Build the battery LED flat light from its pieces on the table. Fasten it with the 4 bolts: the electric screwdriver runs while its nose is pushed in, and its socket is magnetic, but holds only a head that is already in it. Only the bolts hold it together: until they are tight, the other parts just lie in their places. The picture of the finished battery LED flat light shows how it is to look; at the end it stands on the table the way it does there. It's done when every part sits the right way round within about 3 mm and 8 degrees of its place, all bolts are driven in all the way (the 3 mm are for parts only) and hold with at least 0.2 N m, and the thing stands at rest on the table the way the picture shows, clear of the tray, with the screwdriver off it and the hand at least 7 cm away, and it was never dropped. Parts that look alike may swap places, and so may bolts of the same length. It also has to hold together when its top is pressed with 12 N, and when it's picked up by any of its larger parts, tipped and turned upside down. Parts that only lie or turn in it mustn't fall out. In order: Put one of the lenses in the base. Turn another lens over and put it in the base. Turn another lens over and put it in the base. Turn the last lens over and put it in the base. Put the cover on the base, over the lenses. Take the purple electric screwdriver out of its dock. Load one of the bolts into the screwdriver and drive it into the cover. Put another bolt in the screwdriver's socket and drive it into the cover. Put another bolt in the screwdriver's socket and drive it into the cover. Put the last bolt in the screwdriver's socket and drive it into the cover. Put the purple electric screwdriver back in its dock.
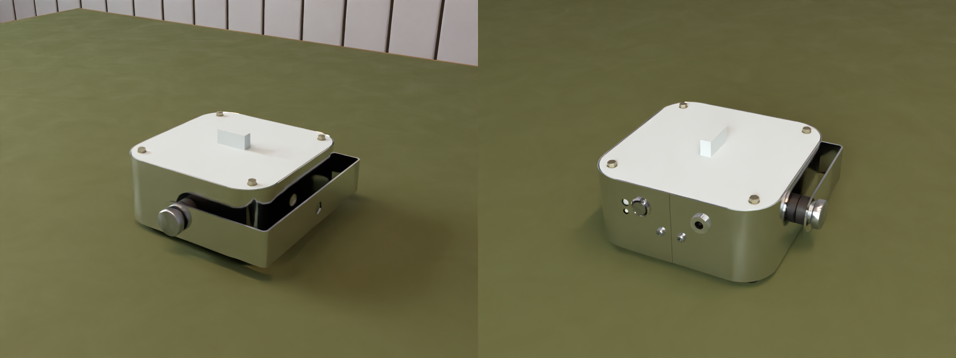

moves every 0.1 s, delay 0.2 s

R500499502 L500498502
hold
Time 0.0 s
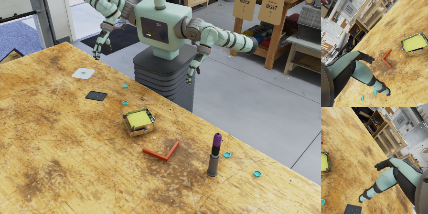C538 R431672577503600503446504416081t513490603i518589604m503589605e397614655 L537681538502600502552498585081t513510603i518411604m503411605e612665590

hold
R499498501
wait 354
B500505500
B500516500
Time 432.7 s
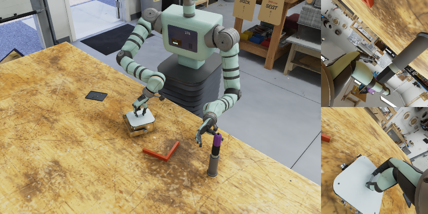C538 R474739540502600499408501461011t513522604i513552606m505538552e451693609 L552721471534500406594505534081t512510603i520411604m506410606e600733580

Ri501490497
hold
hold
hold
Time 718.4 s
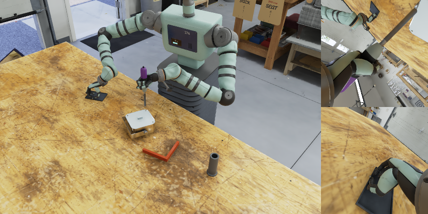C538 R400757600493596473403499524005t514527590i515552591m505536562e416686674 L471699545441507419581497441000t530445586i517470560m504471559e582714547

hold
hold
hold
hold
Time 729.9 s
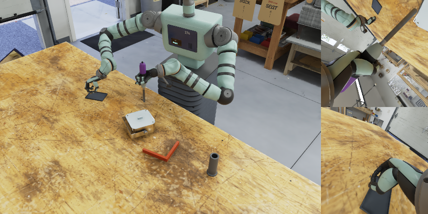C538 R401743594495593463402503519000t515533590i516544592m506537559e417689678 L469691543441507419581497441000t530445586i517470560m505471559e580710543

R501485482487495497500 L468482478501503499500
R502487484488495497500 L466480482501504499500
R503490485488494498500 L466478488500504500500
R503492486487494498500 L466478499500504500500
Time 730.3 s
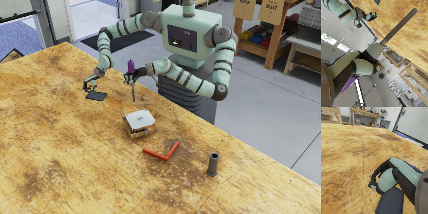C538 R401736584502584446401509510000t515533590i516544592m506537559e417688678 L456683533439508421579497439000t530445586i517470560m505471559e570700537

R504493488487495498500 L467479510501504500500
R504494488488495498500 L469480521501504500500
R504495488488495498500 L473481529501503500500
R506496489488495498500 L476482532501503500500
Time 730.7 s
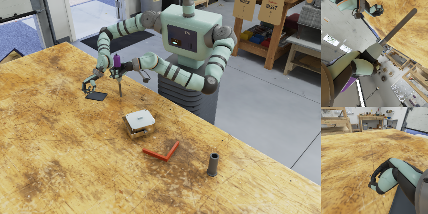C538 R402733577510573432401513500000t515533590i516544592m506537559e417688680 L440675534435508425575498434000t530445586i517470560m505471559e556689536

R507496489488494498500 L480484531
R508497490488494498500 L486488525500502499500
R508497491487495498500e509519504 L491492517
R509499491487495497500 L496495508501501500500
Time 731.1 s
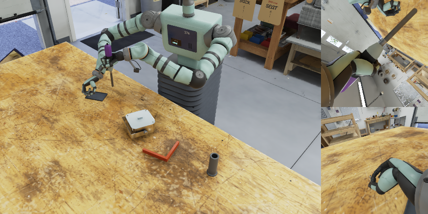C538 R404731571518560422402515489000t515533590i516544592m506536559e419691681 L430668548432508427573498432000t530445586i517470560m505471559e543684541

R509500491488495498500 L500497502
R511499492488495498500e513522501
R512498493487494498500e517526502
R512498493487494498500
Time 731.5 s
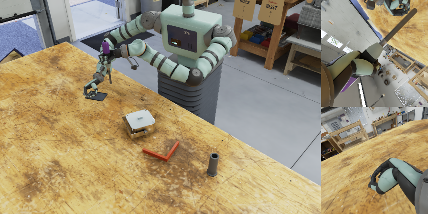C538 R408731566526544414404515479000t515533590i516544591m506536559e423698683 L427667550431509428572498431000t530445586i517470560m505471559e540683543

R513497493487495498500
R514496494487495497500 L502498501
R514495494487495497500
R515495495487495498500
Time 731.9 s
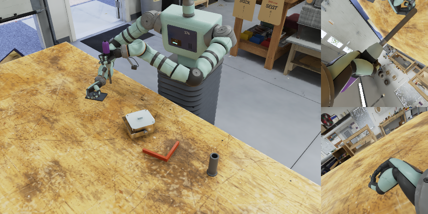C538 R413730563535526410406513468000t515533590i516543591m506536559e429708683 L427667551431509428572498431000t530445586i517470560m505471559e540683543

R515495496488494498500
R516495496488494498500
R517494495487495498500
R519492495487495498500
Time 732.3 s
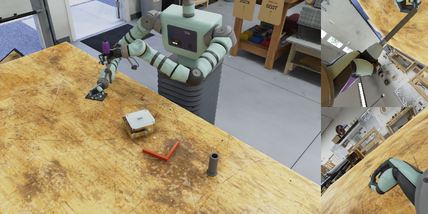C538 R419727561543508410410509458000t515533590i516543591m506536559e436716683 L427667551431509428572498431000t530445586i517470560m505471559e540683543

R522491496487494497500
R524490496487494497500
R524491495488495498500
R522492496489496498500
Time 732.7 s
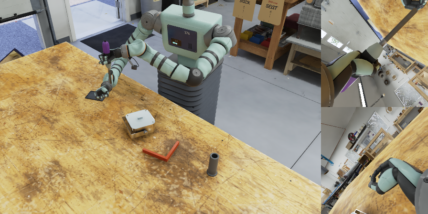C538 R428724559550489414414504449000t515533590i516543591m506536559e444723680 L427667551431509428572498431000t530445586i517470560m505471559e540683543

R520492498490496498500
R516494499493497499500
R510496500496498500500
R505497501
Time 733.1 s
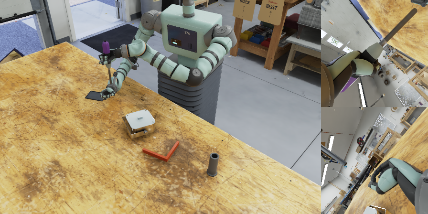C538 R437720557555474421417497444000t515533590i516543591m506536559e452729676 L427667551431509428572498431000t530445586i517470560m505471559e540683543

hold
hold
hold
hold
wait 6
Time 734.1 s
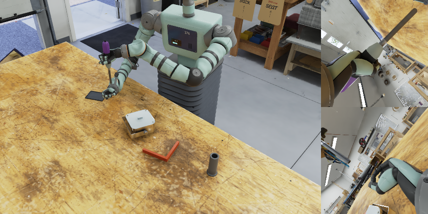C538 R439720557556473422418496443000t515533590i516543591m506536559e453730676 L427667551431509428572498431000t530445586i516470560m505471559e540683543

hold
hold
hold
hold
hold
hold
hold
hold
Li501491484
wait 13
L502499501500502500500
L502502501501504501500
L502506500501507502500i502491483
L502510500502511502500
L503512501502514502500
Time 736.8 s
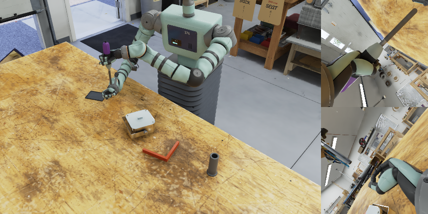C538 R439720557556473422418496443000t515533590i516543591m506536559e453730676 L427668551428508431569499428000t530445586i516470560m505471559e541683542

L503513501502514502500
L502513501502514502500
L502512500502511502500
L502510500501506501500
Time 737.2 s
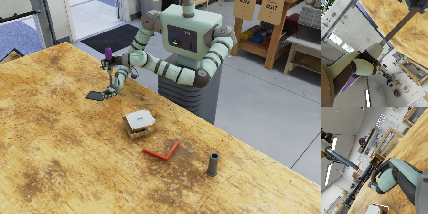C538 R439720557556473422418496443000t515533590i516543591m506536559e453730676 L427675552416507446554503416000t530445586i516470560m505471559e546682538

L501506501501503500500
L501503501
L501501501
hold
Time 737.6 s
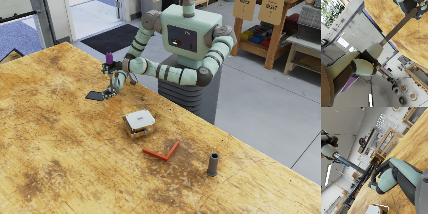C538 R439720557556473422418496443000t515533590i516543591m506536559e453730676 L427679552412506453547506412000t530445586i516470560m505471559e548678535

hold
hold
L502498501
hold
hold
Li502491484
hold
hold
hold
hold
Lm500490490
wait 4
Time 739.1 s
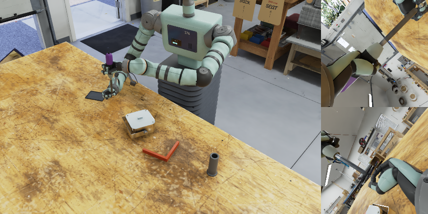C538 R439720557556473422418496443000t515533590i516543591m506536559e453730676 L427680552412506453547505412000t530445586i517470560m505471559e548678535

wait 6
L502502501500498500500i501491484
L502505500500497500500
R502497500 L502503499
L502500500500499500500
hold
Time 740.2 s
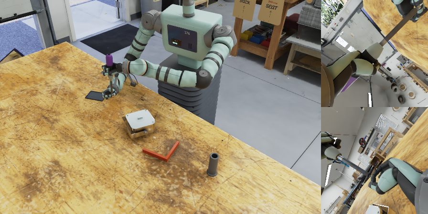C538 R439720557556473422418496443000t515533590i516543591m506536559e453730676 L427682551413506451549505413000t530445586i516470560m505471559e548682537

hold
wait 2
L502498501m500491489
L503499502
L503500502
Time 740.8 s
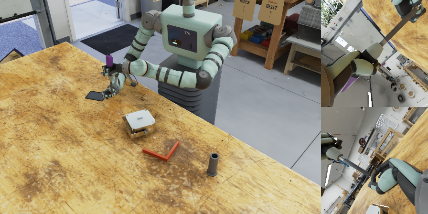C538 R439719557556473422418496443000t515533590i516543591m506536559e453729675 L427682551413506451550505413000t530445586i516470560m505471559e548683537

L502500501
L501500501i502491484
L501500502
R501498501 L502500502
